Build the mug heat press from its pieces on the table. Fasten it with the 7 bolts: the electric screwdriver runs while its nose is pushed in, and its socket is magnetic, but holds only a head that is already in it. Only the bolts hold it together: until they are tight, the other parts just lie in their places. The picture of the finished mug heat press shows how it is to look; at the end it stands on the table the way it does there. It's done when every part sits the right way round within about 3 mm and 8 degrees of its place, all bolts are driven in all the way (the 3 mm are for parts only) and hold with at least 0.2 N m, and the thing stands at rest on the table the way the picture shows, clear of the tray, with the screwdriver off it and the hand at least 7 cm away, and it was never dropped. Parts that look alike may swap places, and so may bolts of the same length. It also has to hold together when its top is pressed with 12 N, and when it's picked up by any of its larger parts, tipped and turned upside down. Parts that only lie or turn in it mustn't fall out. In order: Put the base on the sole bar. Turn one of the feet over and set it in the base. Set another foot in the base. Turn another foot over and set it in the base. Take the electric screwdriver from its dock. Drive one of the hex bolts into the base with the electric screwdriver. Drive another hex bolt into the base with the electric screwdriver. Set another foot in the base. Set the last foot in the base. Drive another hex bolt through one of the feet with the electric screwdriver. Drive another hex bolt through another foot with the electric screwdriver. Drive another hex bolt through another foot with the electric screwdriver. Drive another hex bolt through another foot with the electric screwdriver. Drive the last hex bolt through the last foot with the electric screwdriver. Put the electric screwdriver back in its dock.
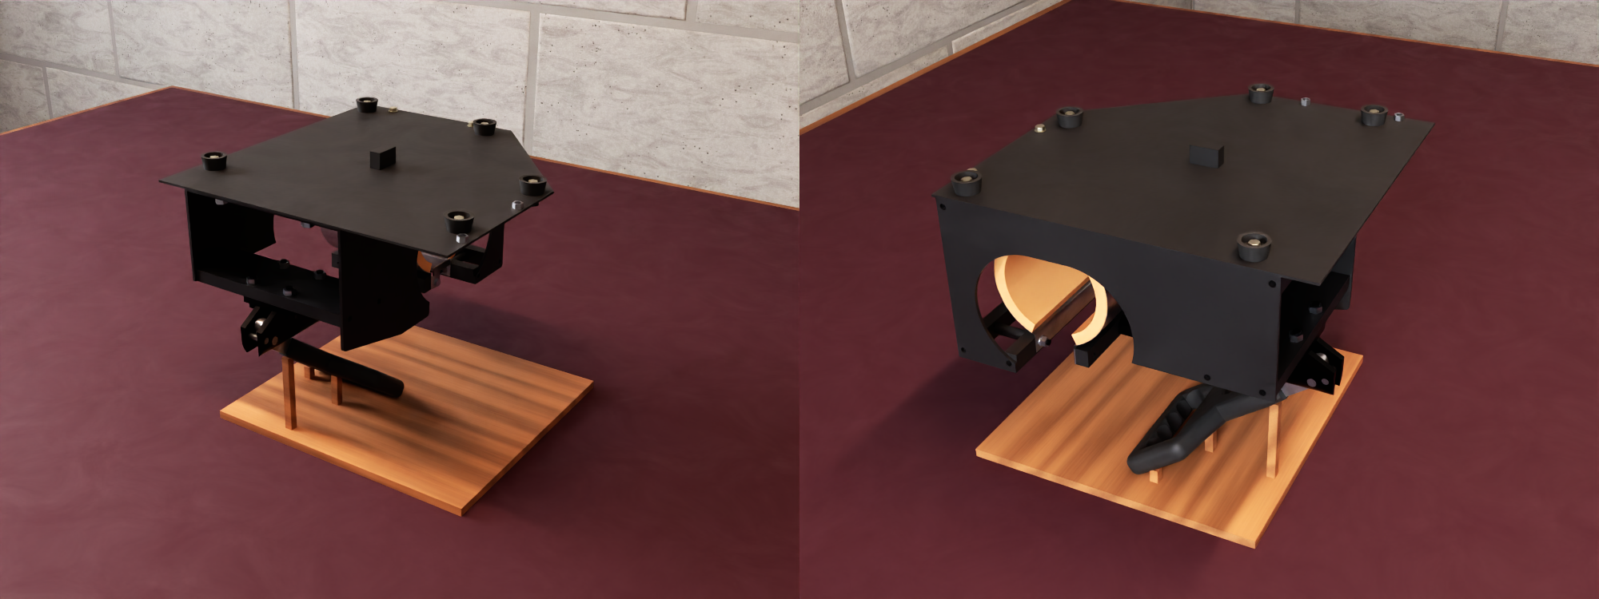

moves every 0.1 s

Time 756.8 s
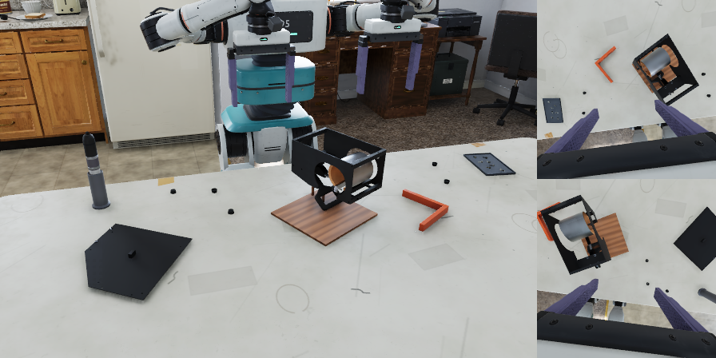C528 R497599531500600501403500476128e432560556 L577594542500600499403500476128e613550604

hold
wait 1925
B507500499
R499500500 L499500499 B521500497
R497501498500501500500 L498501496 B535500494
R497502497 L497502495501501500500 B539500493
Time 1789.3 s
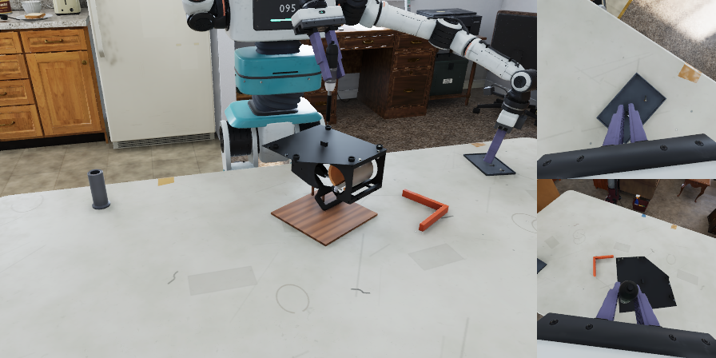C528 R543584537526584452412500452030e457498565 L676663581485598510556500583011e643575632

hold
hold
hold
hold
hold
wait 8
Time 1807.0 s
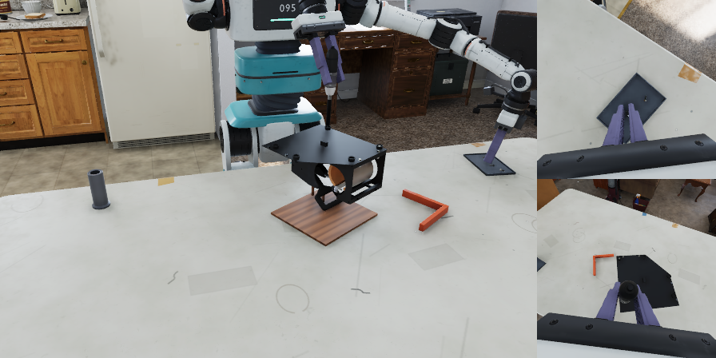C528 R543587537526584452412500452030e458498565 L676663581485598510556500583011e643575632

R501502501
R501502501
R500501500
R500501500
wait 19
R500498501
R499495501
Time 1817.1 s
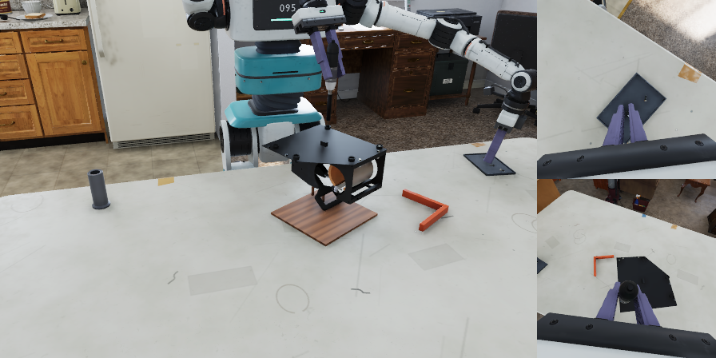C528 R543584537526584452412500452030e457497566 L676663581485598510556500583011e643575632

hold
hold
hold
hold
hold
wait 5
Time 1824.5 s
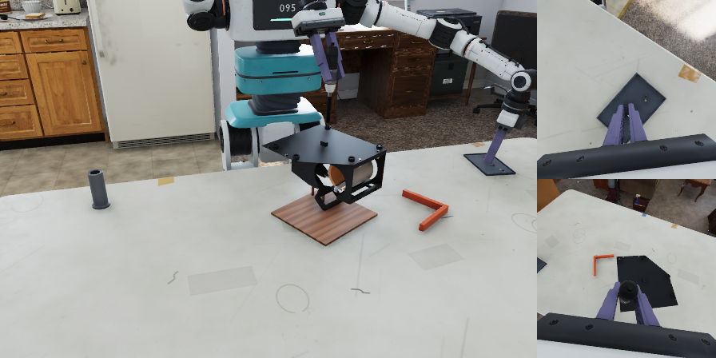C528 R543586538526584452412500452030e458497566 L676663581485598510556500583011e643575632

R500503501
R500502500
R500502500
hold
hold
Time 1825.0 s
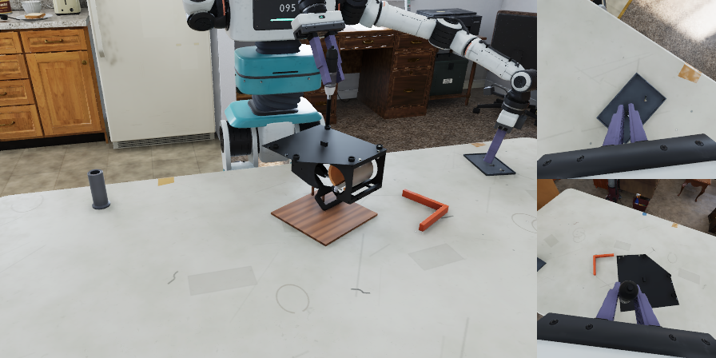C528 R543587538526584452412500452030e458498566 L676663581485598510556500583011e643575632

hold
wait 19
R501499500
R501499499
hold
R500501499
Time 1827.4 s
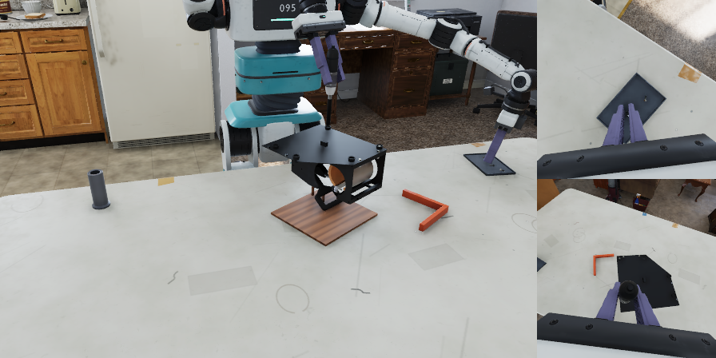C528 R543587538526584452412500452030e459498565 L676663581485598510556500583011e643575632

R500502500
R500502500
R500502501
R500502501
hold
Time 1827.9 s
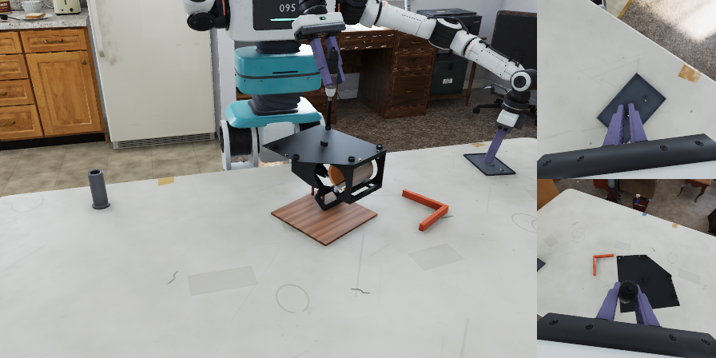C528 R543588538526584452412500452030e459498565 L676663581485598510556500583011e643575632

hold
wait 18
R499502501
R499501501
hold
R499501500
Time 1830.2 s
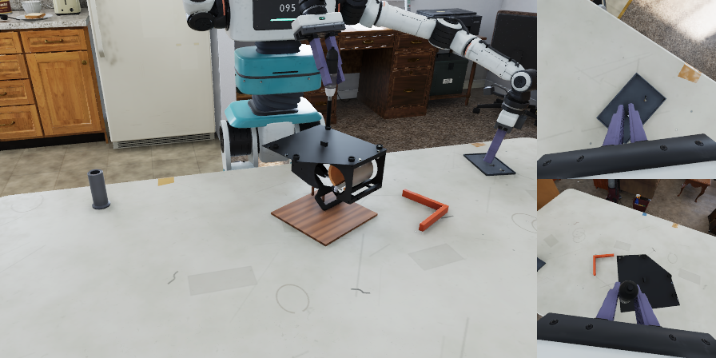C528 R543588538526584452412500452030e459498565 L676663581485598510556500583011e643575632

R498501500500500500500
hold
hold
hold
hold
hold
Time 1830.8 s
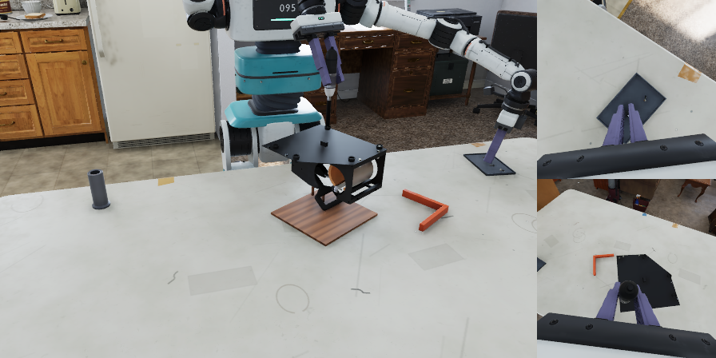C528 R543588538527584452412500452030e458498565 L676663581485598510556500583011e643575632

hold
hold
hold
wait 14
R500501499
hold
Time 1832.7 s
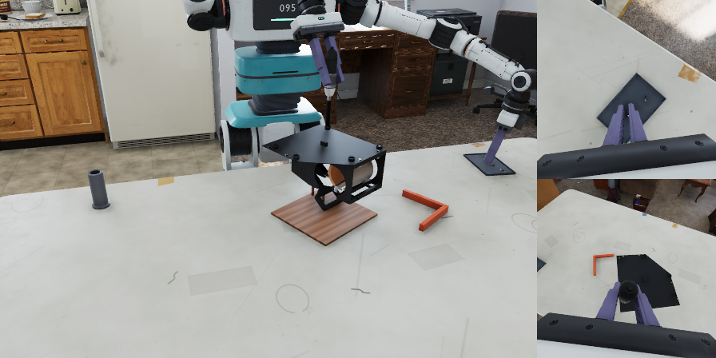C528 R543588538526584452412500452030e458498565 L676663581485598510556500583011e643575632

hold
R501501499
hold
hold
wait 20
R500502500
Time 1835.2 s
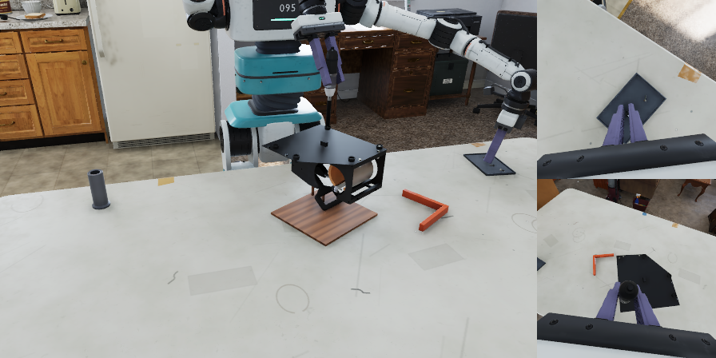C528 R543588538526584452412500452030e459498565 L676663581485598510556500583011e643575632

hold
R500503499
R500504499
R501504499
R501505499
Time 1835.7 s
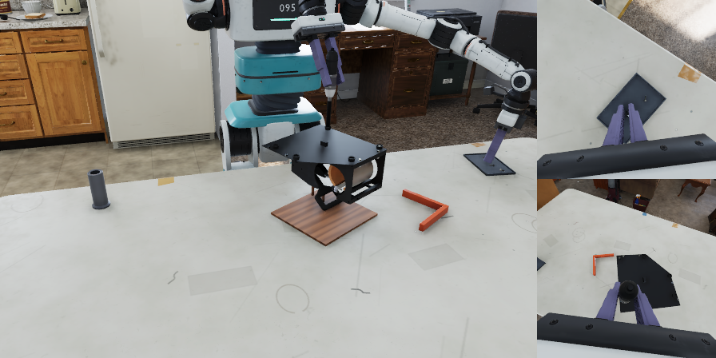C528 R543589538526584452412500452030e459498565 L676663581485598510556500583011e643575632

R501506499
hold
hold
R500504500
hold
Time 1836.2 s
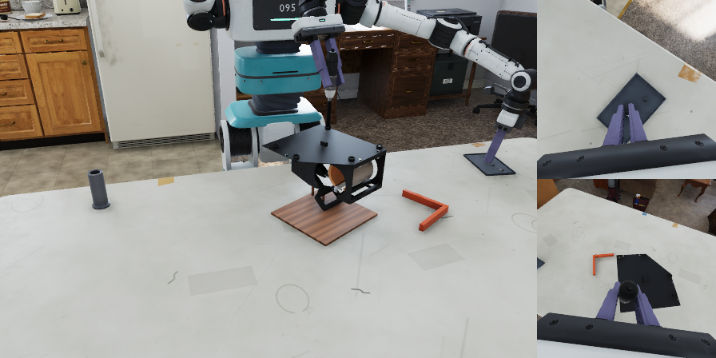C528 R543589538526584452412500452030e459499565 L676663581485598510556500583011e643575632

hold
hold
hold
hold
R500504500
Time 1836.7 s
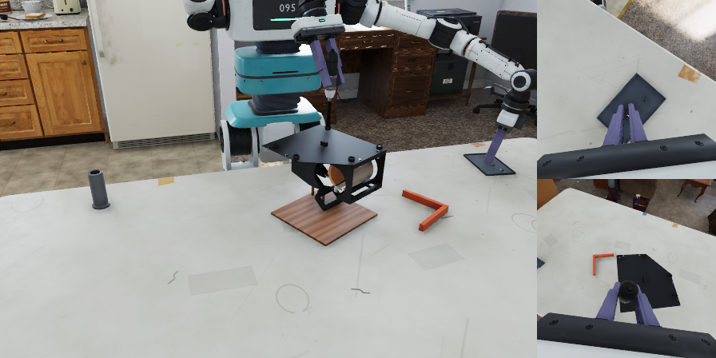C528 R543589538526584452412500452030e459499565 L676663581485598510556500583011e643575632

hold
hold
R500504500
hold
R500505500
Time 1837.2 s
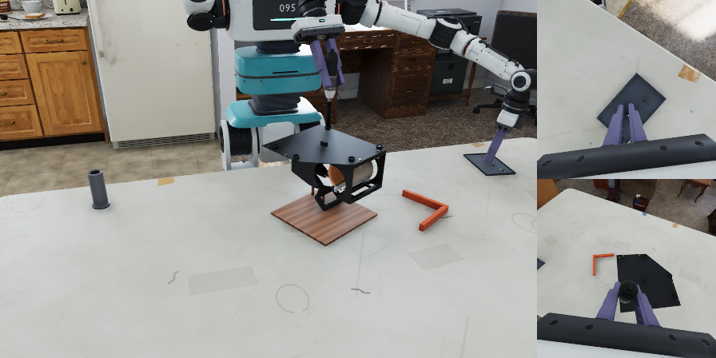C528 R543590538526584452412500452030e459498565 L676663581485598510556500583011e643575632

hold
hold
R500505499
hold
hold
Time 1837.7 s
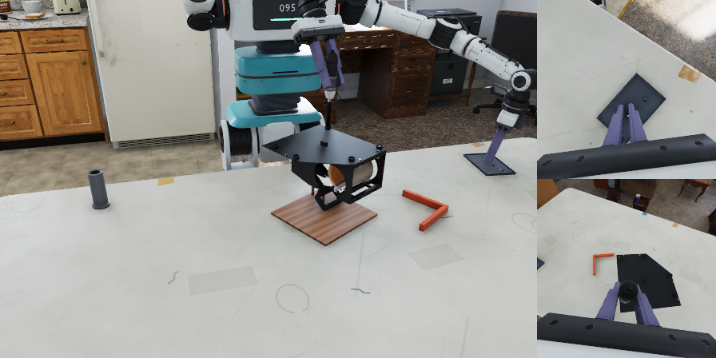C528 R543590538526584452412500452030e459499565 L676663581485598510556500583011e643575632

hold
hold
hold
hold
hold
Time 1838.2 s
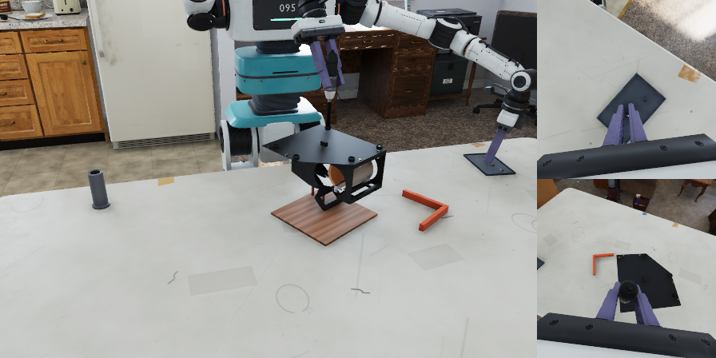C528 R543590538526584452412500452030e459499565 L676663581485598510556500583011e643575632

R500504500
hold
R500505500
hold
hold
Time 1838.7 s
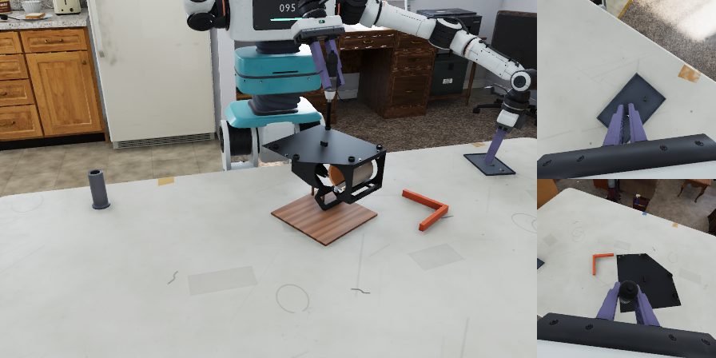C528 R543590538526584452412500452030e460499565 L676663581485598510556500583011e643575632

hold
R500505499
hold
R500504499
hold
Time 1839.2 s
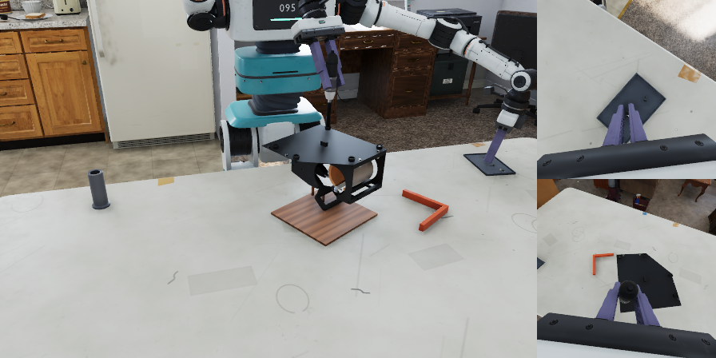C528 R543590538526584452412500452030e460499564 L676663581485598510556500583011e643575632

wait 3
R500503499
R500501499
R500499500
R500498500
R500497500
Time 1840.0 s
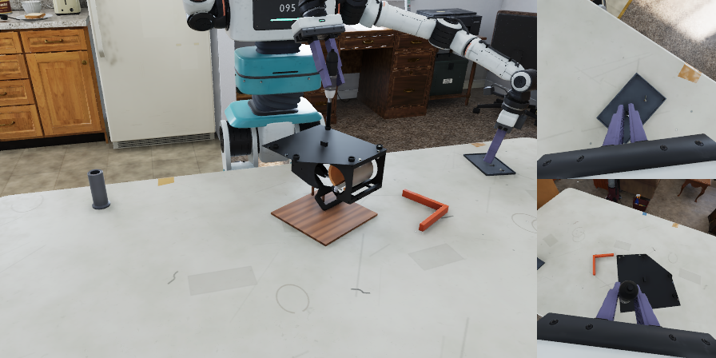C528 R543589538526584452412500452030e459499565 L676663581485598510556500583011e643575632

R501495500
R501492500e499496504
R501490501
R500493501
R499494500
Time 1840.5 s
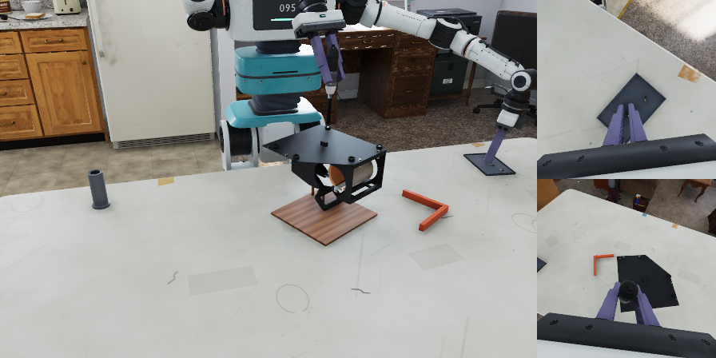C528 R543586538526584452412500452030e458497566 L676663581485598510556500583011e643575632

R500493500
R500493501
R500495500
R500498500
hold
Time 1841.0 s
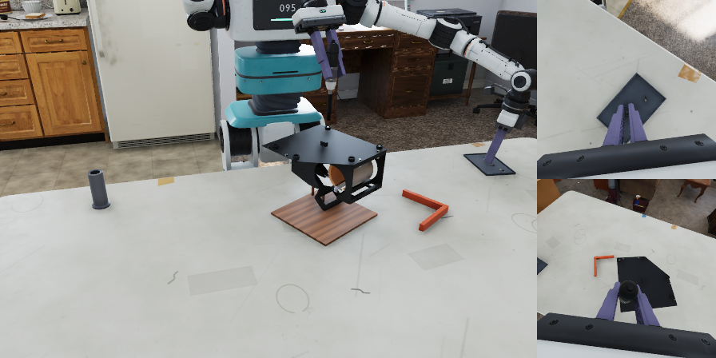C528 R543584538526584452412500452030e457497566 L676663581485598510556500583011e643575632

hold
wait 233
L500501500
L500502499
L500502499
L500503499
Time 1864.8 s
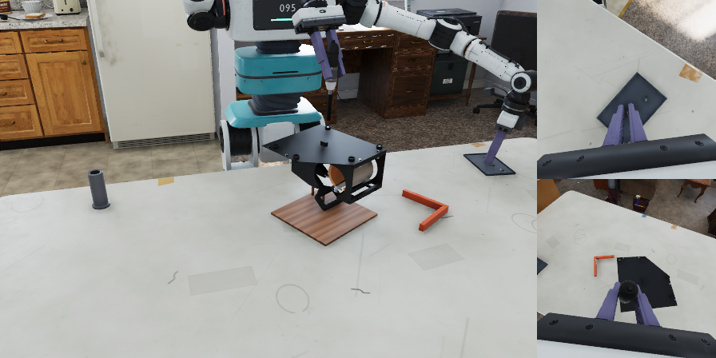C528 R543584538526584452412500452030e457497566 L676664581485598510556500583011e643576632

L501504500
L501505500
L500505499
hold
L500502500
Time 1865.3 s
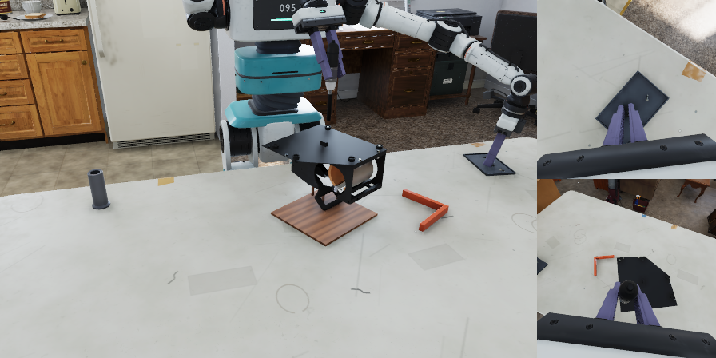C528 R543584538526584452412500452030e457497566 L676666580485598510556500583011e643577630

hold
L500501500500500500489
hold
hold
hold
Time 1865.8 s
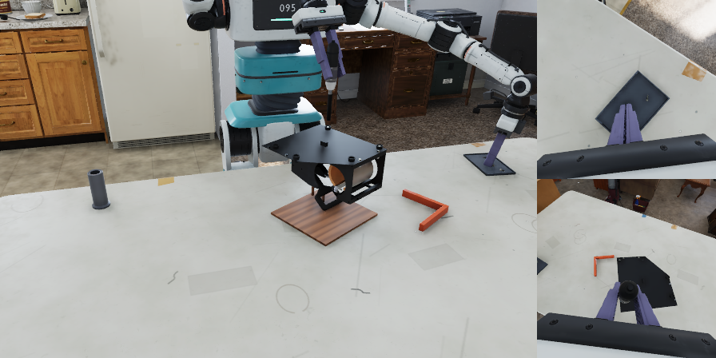C528 R543584538526584452412500452030e457497566 L676667580485598510556500583002e642577630

hold
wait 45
R499496500 L500496500
R499492499 L499490499
R499487494501500497500 L494486497500498500500
R500484489501499494500 L486485495499495499500
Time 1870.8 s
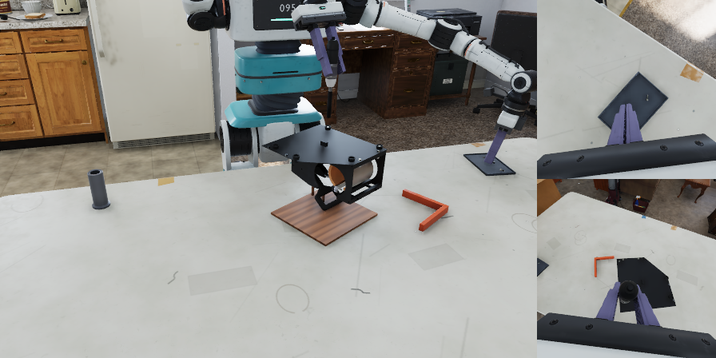C528 R543581537527584452412501452030e455497566 L675663580485598510555500584002e643575632

R501484484502499489500 L474483492499489498500
R502487480502498483500e465511491 L464481488499483498500
R503493481502498480500 L459481485498475497500
R505500487501497479500 L458483484498467495500
R510508496500497481500 L463487486499463494500
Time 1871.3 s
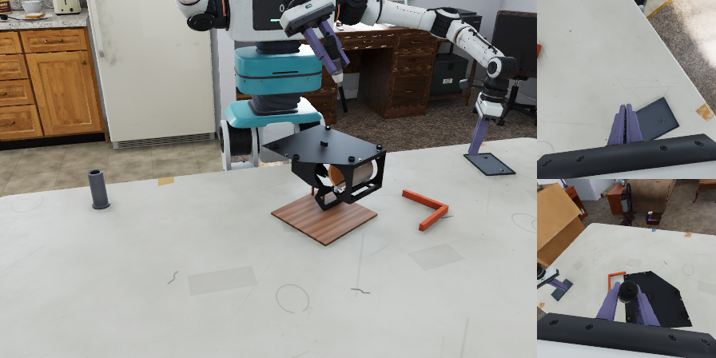C528 R545576527554572457419530449030e437504560 L656653573491600502518500598002e646568643

R513516504500497483500 L468490487500462494500
R518521512500497485500 L473491488501461494500
R521524518499497488500 L476491488502461494500
R522524522498498492500 L478492488503462494500
R522524525499498495500e524531480 L480493488504462494500e497509475
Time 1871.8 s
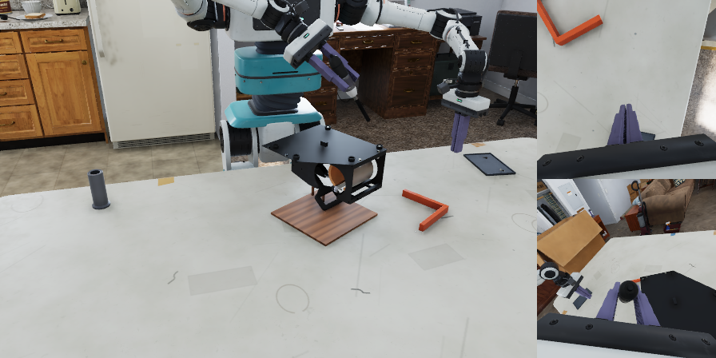C528 R553587533571557459431547445030e438524547 L643649567502600501454500589002e645570639

R520519524500499496500 L482493489505462495500
R516514520 L482494490506462496500
R512511513499499499500 L483494492506462496500
R509509507e513508497 L484494494507462496500
R506509503 L484494494507462498500
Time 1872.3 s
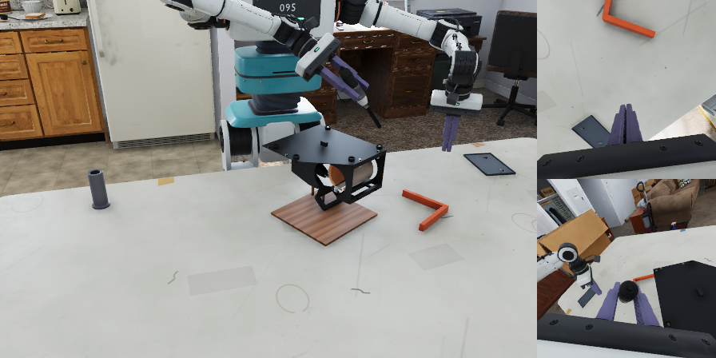C528 R563597543575552459434550444030e450533542 L632645561505598517404500529002e641576624

R505507501 L484494494507462499500
R503504500 L484494494507462500500
L483493495507462501500
R500500501 L482493496507462502500
L481494495506462503500e498501494
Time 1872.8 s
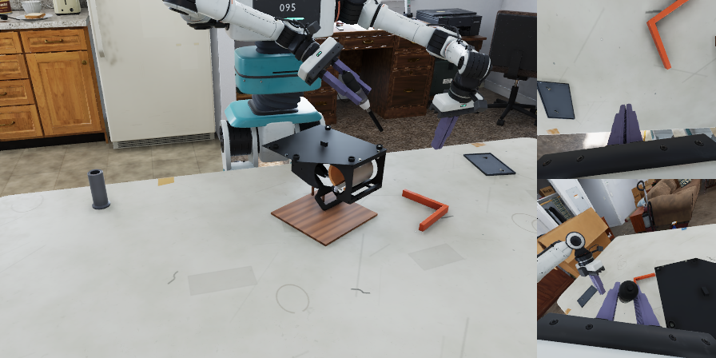C528 R564599544575553459434550444030e452535542 L623641558487595528409500458002e637579614

L479495495506462505500
L478494495505462505500
L475493496504462506500
L471492496503462507500
L464491495503463507500
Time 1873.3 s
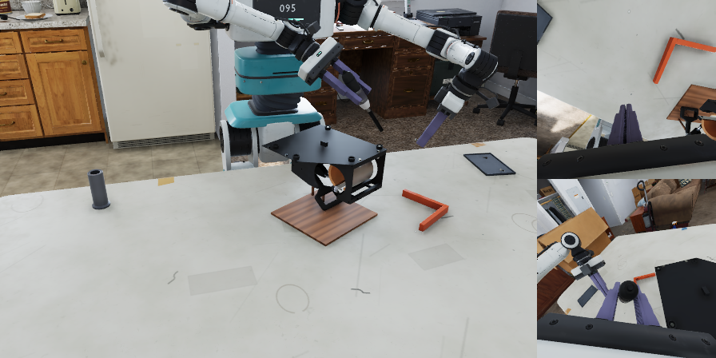C528 R564599544575553459434550444030e452535542 L609637556460590517461500408002e638581619

L457489494502466507500
L457489491501473506500
L461490490500481505500
L470493491500488503500
L480495494500493502500
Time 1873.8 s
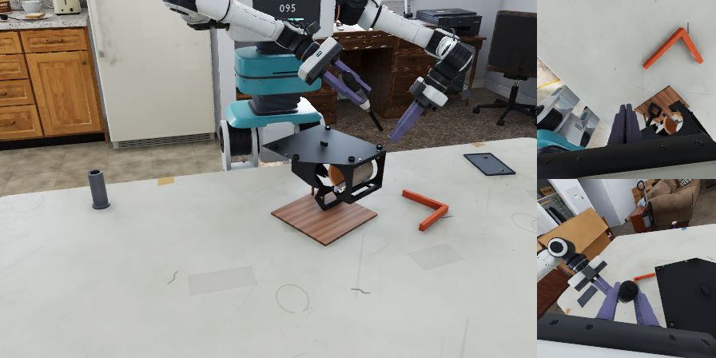C528 R564599544575553459434550444030e452535542 L588632551449586498505501400002e640583626

L490497497500496501500
hold
L500500500
hold
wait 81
R500501500
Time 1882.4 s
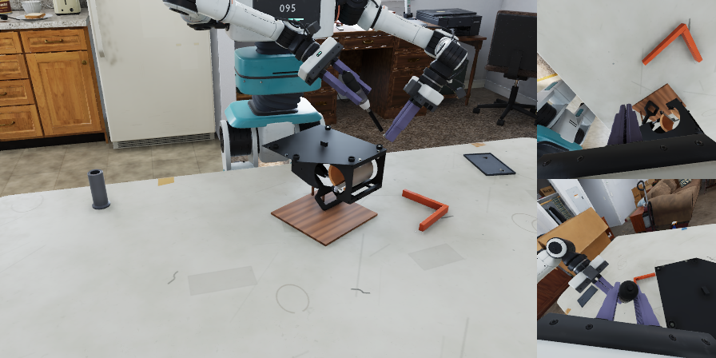C528 R564599544575553459434550444030e452535542 L586632551448586496509501400002e640583625

R502503501
R503505502
R504505503
R504504502
R503503501
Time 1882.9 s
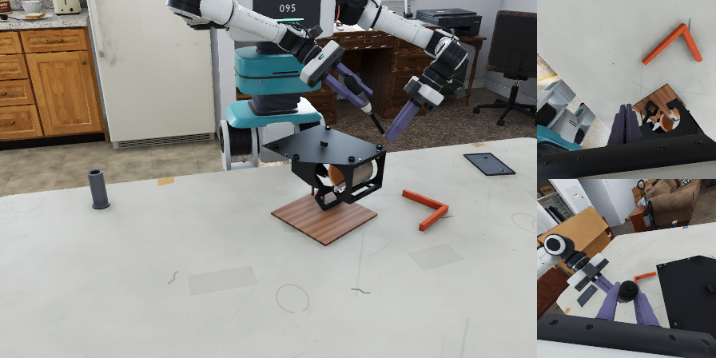C528 R566602545575553459434550444030e454538541 L586632551448586496509501400002e640583625

R502502501
R501501501
hold
R501500500
hold
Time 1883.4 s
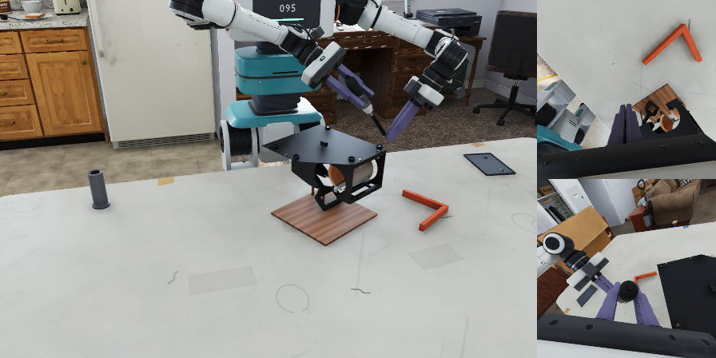C528 R567603545575553459434550444030e455538541 L586632551449586496509501400002e640583625

R501500501
R501500501499499500500e501497500
R501500501498496499500
R500500501496494499500 L499499500
R500500501496494500500
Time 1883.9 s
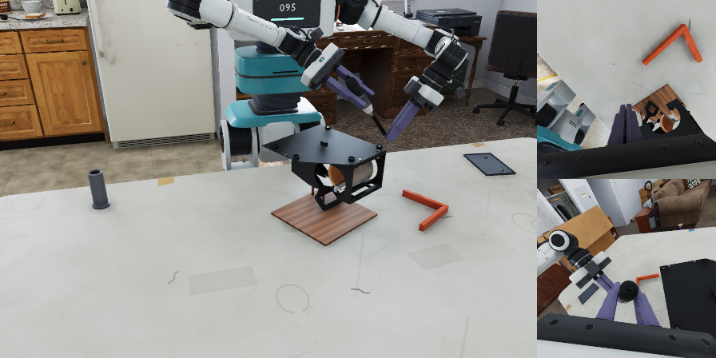C528 R567602545578550462438548437030e454539541 L586632551449586496509501400002e639583626

R501499501496494500500
R501499501496494500500
R500500501497495500500
hold
hold
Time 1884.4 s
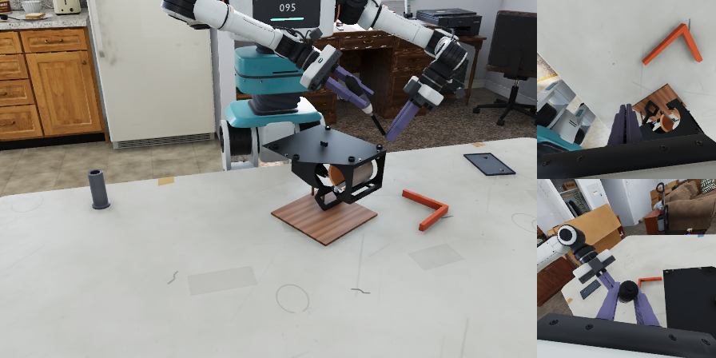C528 R567602545580549466444544430030e451539541 L586632551449586496509501400002e639583625

hold
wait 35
R500500500501501500500
R500501500503504500500
R500501499504507500500e509498501
R500501499505507500500
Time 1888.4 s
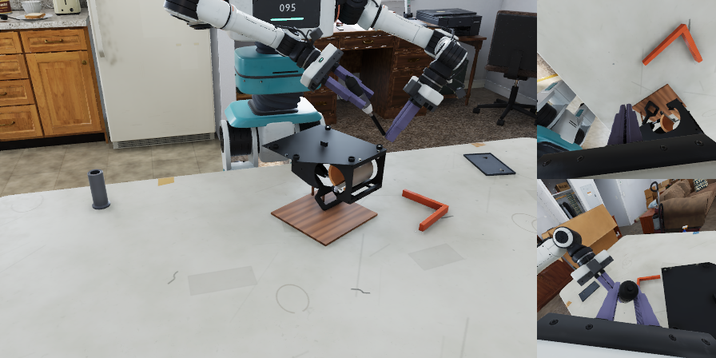C528 R567602545578550463439547436030e453538541 L586632551449586496509501400002e639583625

R500501499505507500500
R500500499505507500500
R500500500505506500500
hold
R500500500
